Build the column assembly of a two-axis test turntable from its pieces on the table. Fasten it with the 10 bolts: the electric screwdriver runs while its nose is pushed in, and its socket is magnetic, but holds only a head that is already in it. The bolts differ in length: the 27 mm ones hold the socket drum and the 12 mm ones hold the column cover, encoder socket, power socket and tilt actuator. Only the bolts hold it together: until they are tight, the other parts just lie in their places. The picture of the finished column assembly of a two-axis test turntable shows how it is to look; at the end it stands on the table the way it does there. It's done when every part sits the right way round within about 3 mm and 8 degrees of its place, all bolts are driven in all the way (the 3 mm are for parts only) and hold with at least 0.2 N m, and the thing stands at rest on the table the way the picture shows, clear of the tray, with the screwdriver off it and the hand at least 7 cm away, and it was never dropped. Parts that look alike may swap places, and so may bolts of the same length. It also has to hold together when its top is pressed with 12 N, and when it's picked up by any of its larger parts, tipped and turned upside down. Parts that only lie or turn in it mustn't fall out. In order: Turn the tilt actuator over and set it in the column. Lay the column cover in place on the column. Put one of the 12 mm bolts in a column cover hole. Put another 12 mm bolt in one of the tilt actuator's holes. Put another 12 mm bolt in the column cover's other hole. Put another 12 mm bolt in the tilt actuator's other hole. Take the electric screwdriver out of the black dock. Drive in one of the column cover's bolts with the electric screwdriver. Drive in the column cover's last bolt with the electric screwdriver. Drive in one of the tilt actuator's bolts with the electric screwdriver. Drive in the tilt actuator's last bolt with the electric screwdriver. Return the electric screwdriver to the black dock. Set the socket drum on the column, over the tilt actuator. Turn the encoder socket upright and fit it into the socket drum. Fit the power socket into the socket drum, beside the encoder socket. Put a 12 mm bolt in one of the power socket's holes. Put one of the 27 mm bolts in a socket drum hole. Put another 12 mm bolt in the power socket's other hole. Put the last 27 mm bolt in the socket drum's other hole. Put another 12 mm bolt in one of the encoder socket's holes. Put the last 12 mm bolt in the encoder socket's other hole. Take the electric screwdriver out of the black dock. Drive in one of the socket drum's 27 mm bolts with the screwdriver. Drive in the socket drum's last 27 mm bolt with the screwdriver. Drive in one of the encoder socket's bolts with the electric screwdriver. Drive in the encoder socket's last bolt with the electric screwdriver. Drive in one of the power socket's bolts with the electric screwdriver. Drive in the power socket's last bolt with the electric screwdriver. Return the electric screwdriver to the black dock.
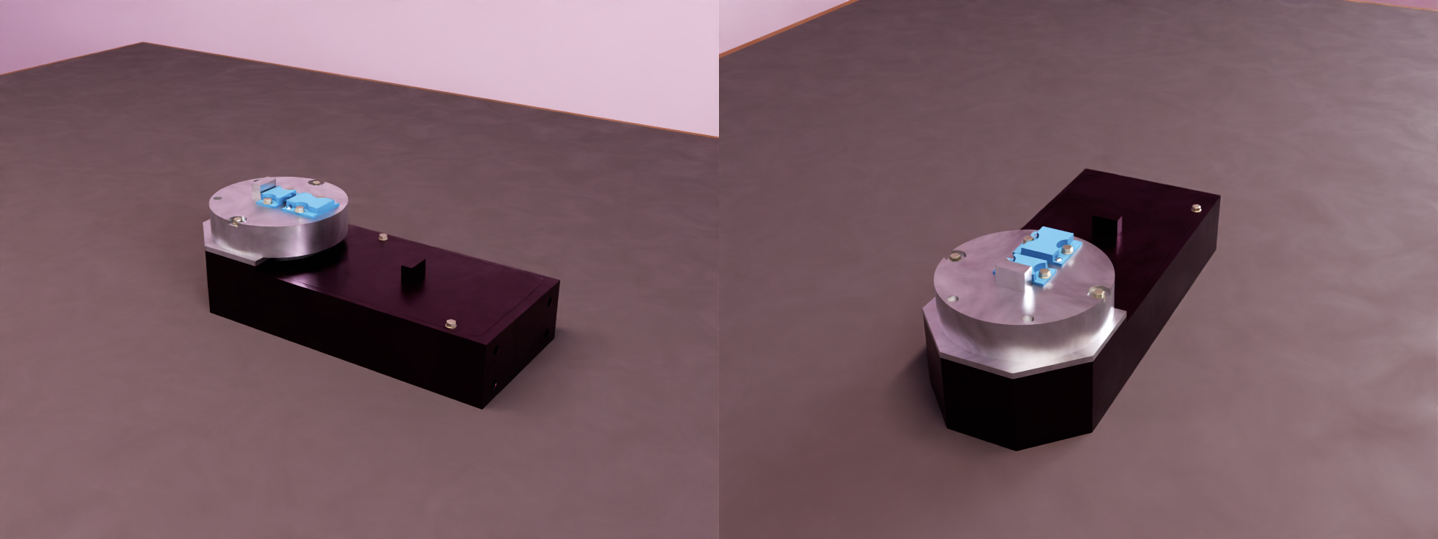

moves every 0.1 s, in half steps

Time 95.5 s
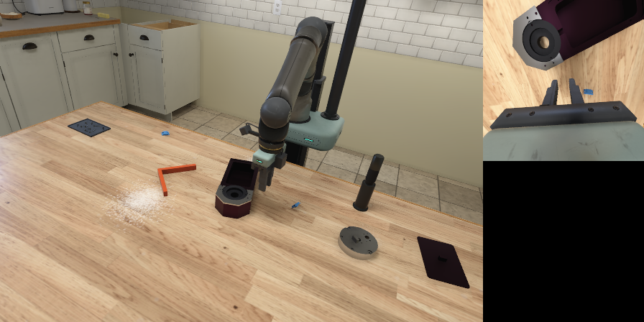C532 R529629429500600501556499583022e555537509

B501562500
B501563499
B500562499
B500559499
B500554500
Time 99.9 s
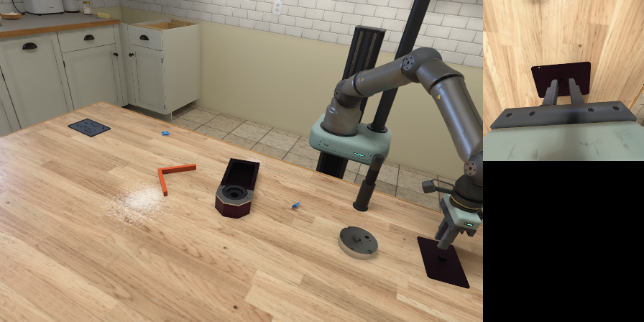C532 R641638393500600500532500595022e632546477

hold
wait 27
R503506498
R509516496
R516526491
R521534488
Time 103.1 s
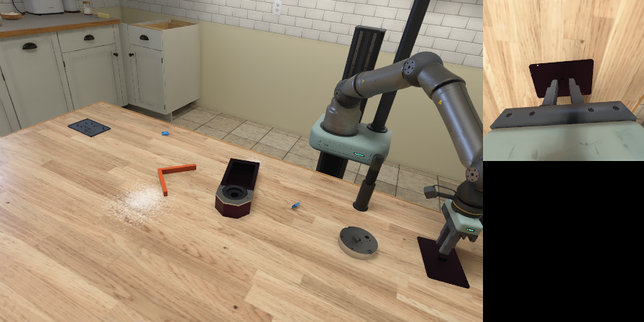C532 R643642391500600500532500595022e633549475

R519538489
R514534492
R508524497
R503514500
hold
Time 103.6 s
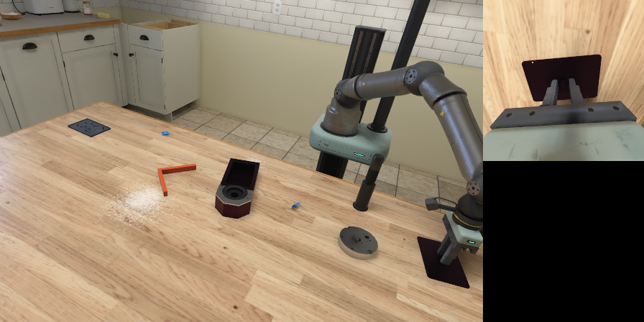C532 R646649390500600500532500595022e635555473

hold
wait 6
R500500500500498500500
hold
hold
R499502498
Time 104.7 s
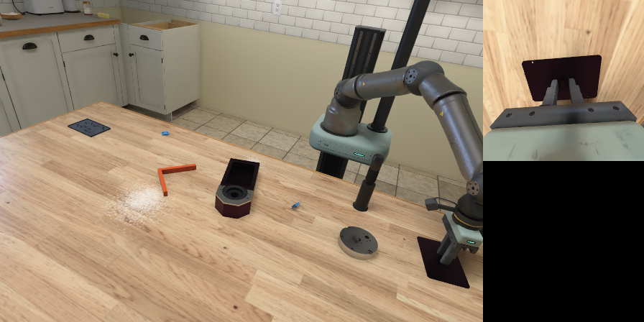C532 R646649390500600500531500595022e635554473

R499504498
R499506498
R496508498
R497508500
R500506500
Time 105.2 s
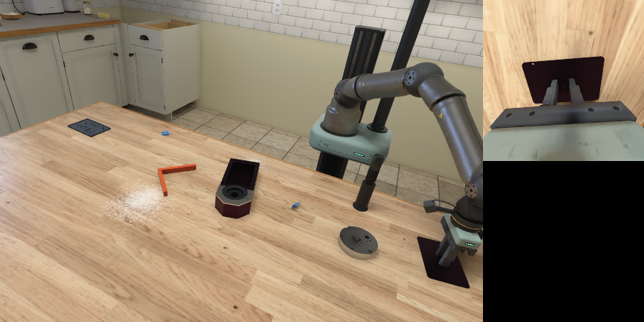C532 R645650390500600500531500595022e635556472

hold
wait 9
R500504500500500500478
hold
hold
hold
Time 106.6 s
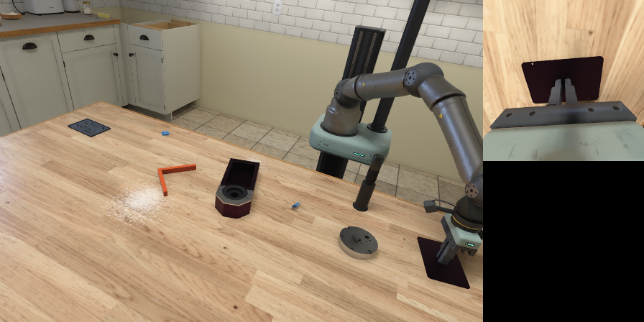C532 R645650390500600500532500595007e635556472

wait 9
R500504500500500500500
hold
hold
hold
hold
hold
R500498500
R500492500
R501474502
R501456502
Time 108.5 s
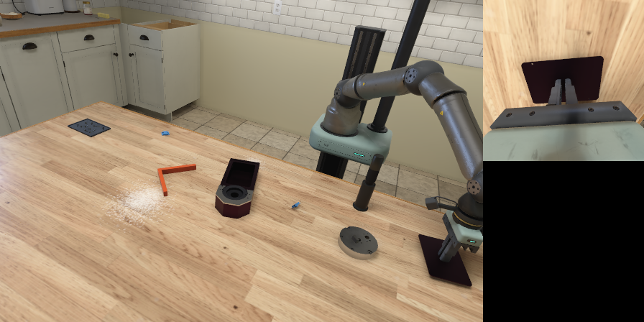C532 R645646390500600500532500595007e635554473

R498438501
R496426498
R497424500
R500430500
R501448502
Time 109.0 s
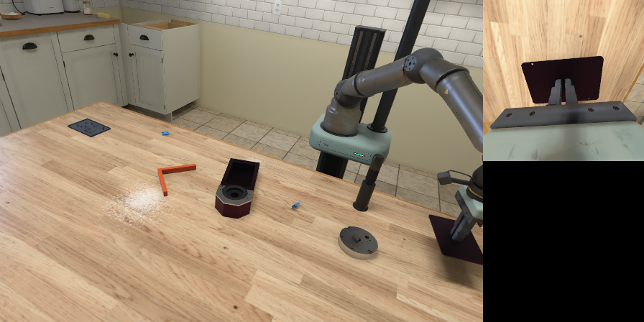C532 R645627390500600500531500595007e634547477

R501470502
R500486500
R500494500
hold
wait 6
B500498500
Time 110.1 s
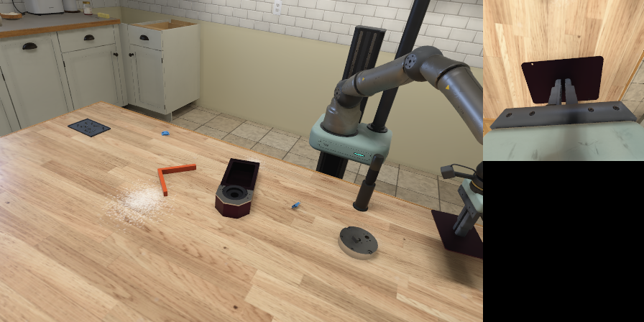C532 R645624390500600500531500595007e634545478

B500491500
B500482500
B500474500
B500466500
B500459500
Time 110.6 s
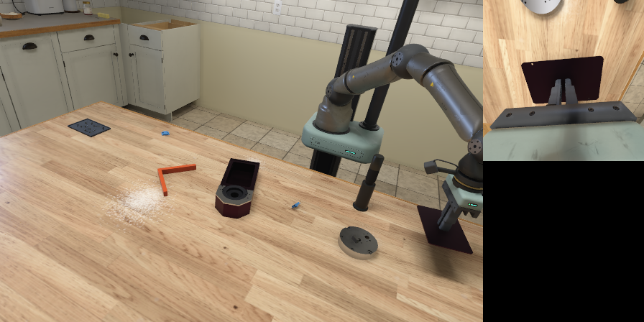C532 R635624395500600500531500595007e624545483

B500452500
B500446500
B500441499
B500438499
B500435500
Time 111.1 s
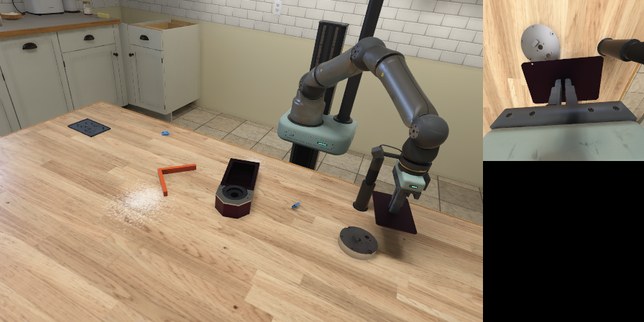C532 R607624409500600500532500595007e596545497

B500433500
B500432500
B500433500
B500434500
B500437499
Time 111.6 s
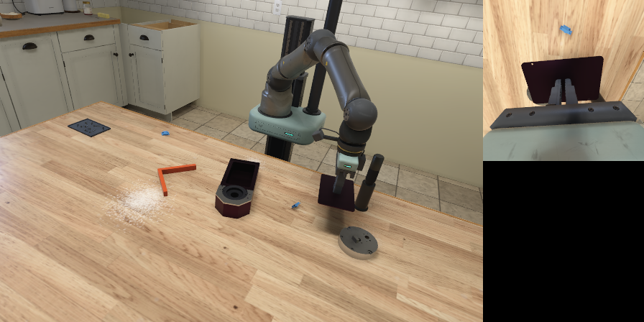C532 R574624427500600500532500595007e563545515

B500440499
B500444500
B500450500
B500456500
B500464500
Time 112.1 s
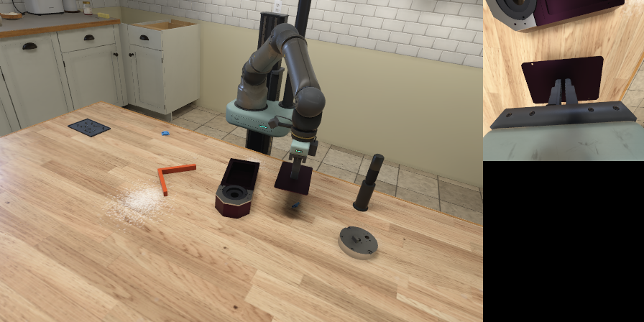C532 R547624441500600500532500595007e536545529

B500471500
B500479500
B500488500
B500496500
hold
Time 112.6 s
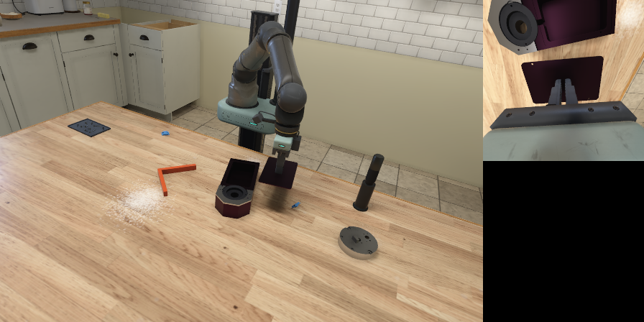C532 R538624446500600500532500595007e527545534

hold
hold
hold
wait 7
R497500502
R492502506
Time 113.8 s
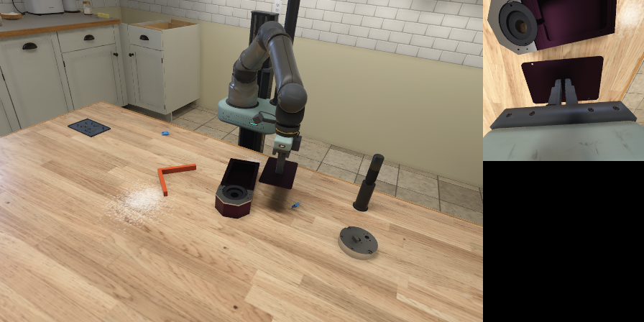C532 R538624446500600500532500595007e527545534

R479504512500498500500
R462510523500494500500
R445516530500492500500
R435520537503492500500
R426522541503492500500
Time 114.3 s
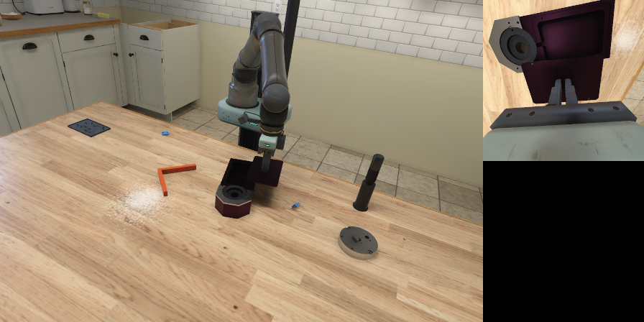C532 R526628453500600501527499596007e522539537

R420524543500492500500
R425524540500492500500
R441522531501494502500
R459518522501496502500
R477510512
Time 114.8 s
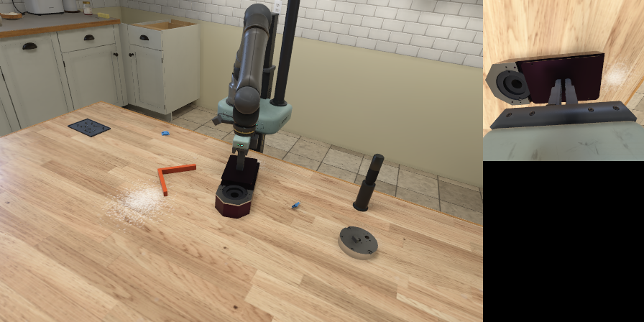C532 R508635462499600501520499598007e514533541

R491506504500498500500
R497504502
hold
hold
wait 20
R503500500
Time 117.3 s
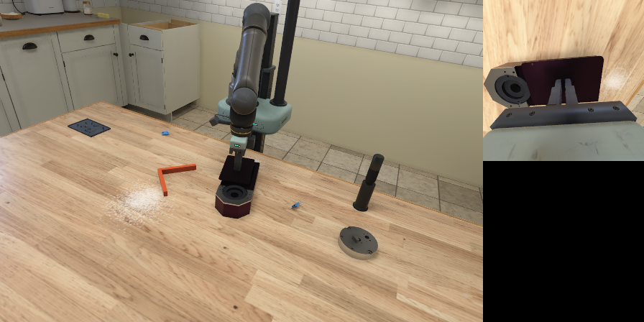C532 R507635463499600501520499598007e513533541

R506500501
R508502501
R510502500
R510504500499500498500
R510504500
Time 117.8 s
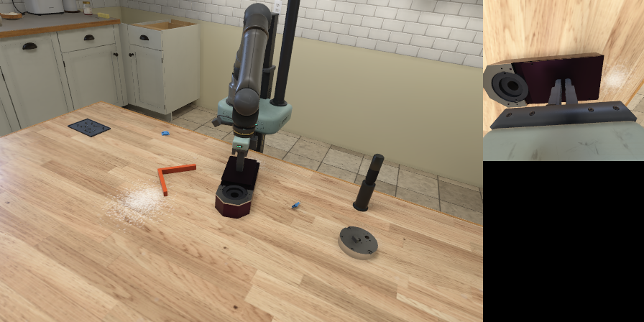C532 R509636463499600501520500598007e514533541

R507504500499502498500
R507506500
R507506500
R506504501
R502504499
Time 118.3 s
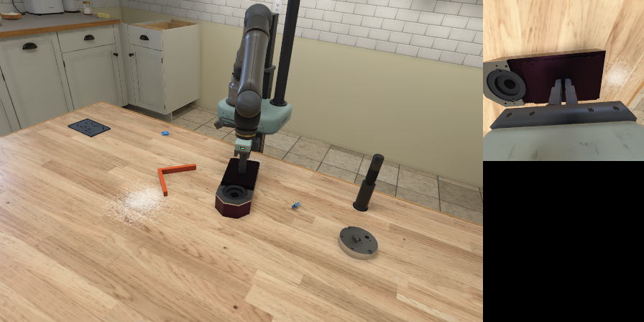C532 R511638463500600500520500598007e515534541

R500504500
R500506500
hold
R500502500
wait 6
R500498500502500499500
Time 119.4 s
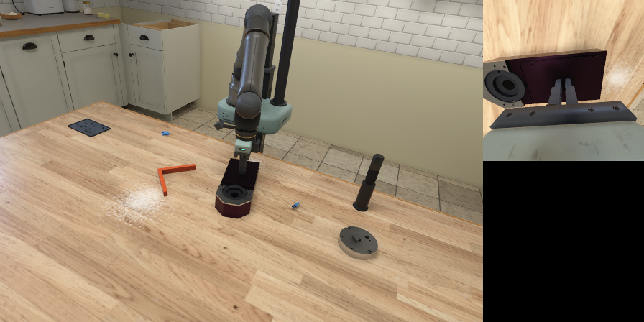C532 R511639463500600500521500598007e515534540

R500494500505500496500
R499492498505500496500
R499496498505500496500
R497500500
R494500499
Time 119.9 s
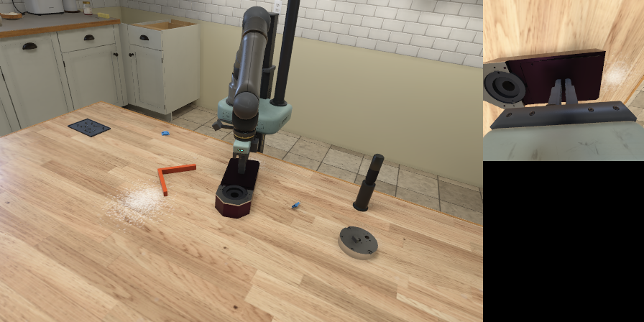C532 R511638463503600504520495598007e513536539

R497500500
R496500498
R498502497498500501500
R498502497498500504500
R500502497498500504500
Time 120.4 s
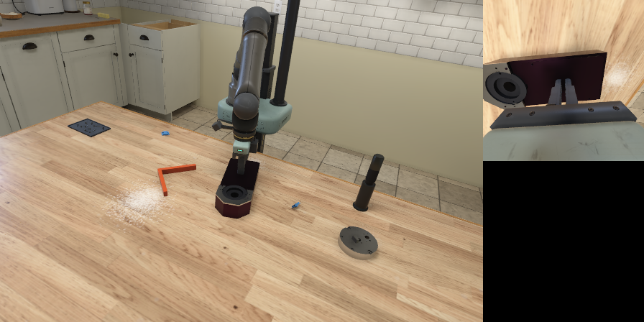C532 R510638463501600503520496598007e514536539

R502502496495500504500
R503502498494500502500
R503502498496502501500
R503500498497504500500
R502500496
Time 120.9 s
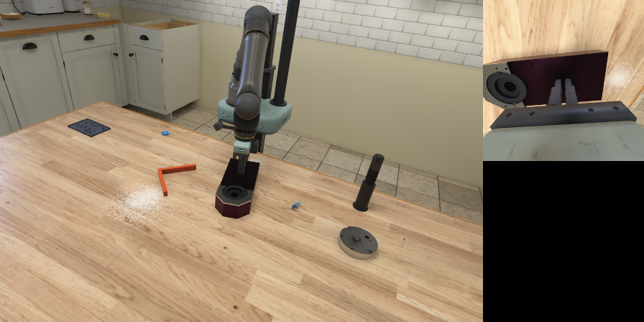C532 R510639463500600501521500598007e515535540

R502500496499500498500
R500500497
R498500497498498501500
R498498497498496501500
R496498498
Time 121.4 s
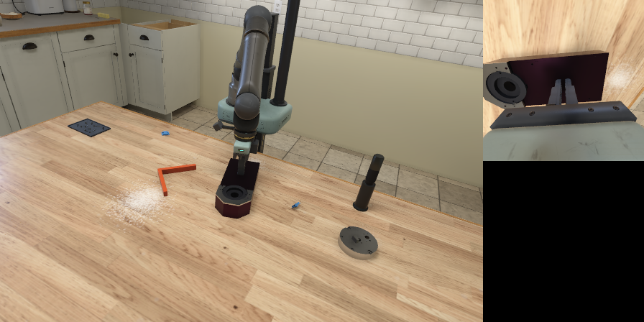C532 R510639463500600500520500598007e514535540

hold
R498498497
R500500497500500500500
R502500499
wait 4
R500500500500500500514
R500500500500500500511
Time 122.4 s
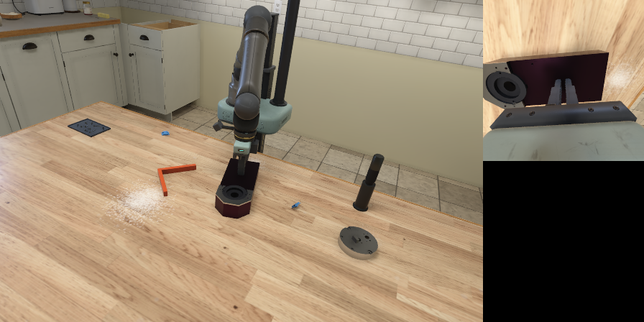C532 R510639463500600500520500598021e514535540

hold
hold
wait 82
R500498500
R500494500
R500484500
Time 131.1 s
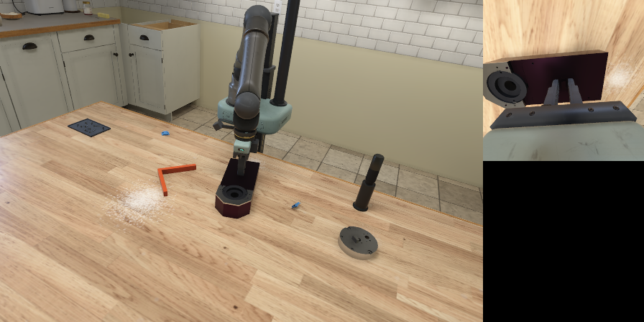C532 R510638463500600500520500598018e514535540

R500472500
R499464498
R499458498
R498462501500500500496
R500470500
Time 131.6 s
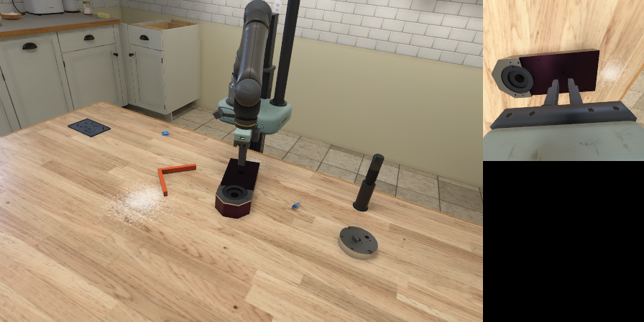C532 R510628463500600500520500598014e514531543

R499482498
hold
hold
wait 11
B500499500
B500491500
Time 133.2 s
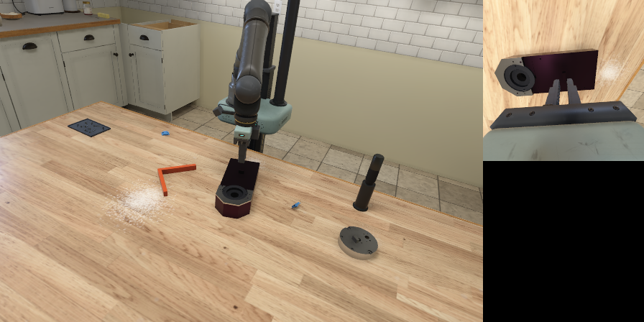C532 R510627462500600500520500598014e514530544

B500477500
B500466501
B500466501
B500478500
hold
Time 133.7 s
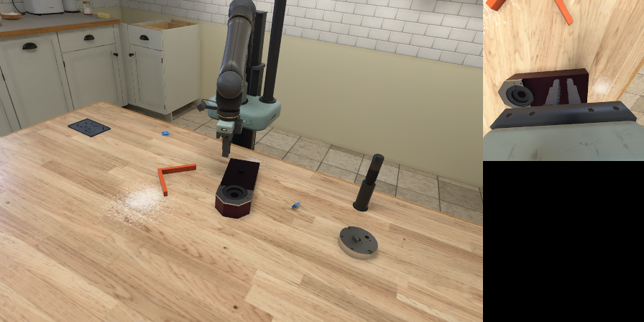C532 R497626469500600500520500598014e501530551

hold
hold
hold
hold
hold
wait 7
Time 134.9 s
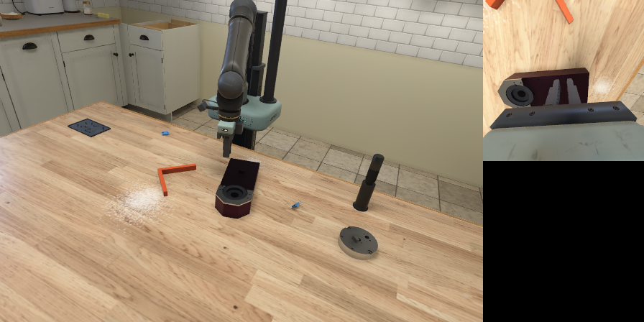C532 R498627469500600500520500598014e502530550

R497500502
R489500505500498500500
R473500510500494500500
R454502518499488498500
R436504527499484498500
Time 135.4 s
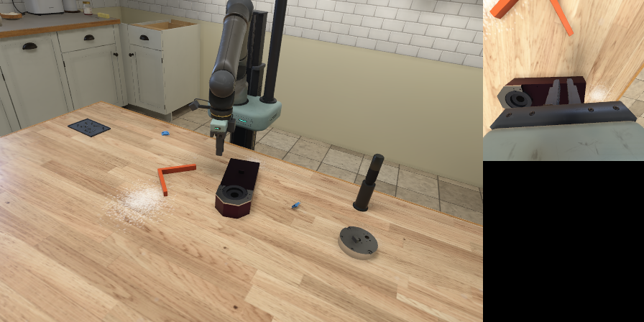C532 R490627472501600500513500599014e498529552

R421502535500482497500
R414500538500480497500
R409502541500478497500
R409504541500478497500
R408502540500480497500
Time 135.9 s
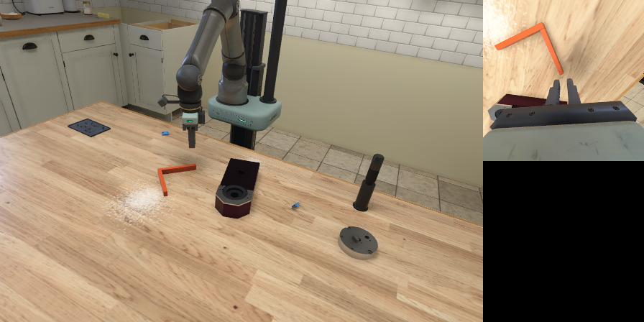C532 R465628484503600500493500600014e486525557

R408502540502480499500
R409504538502478499500
R412504539500478497500
R412506539500480497500
R412508542502480499500
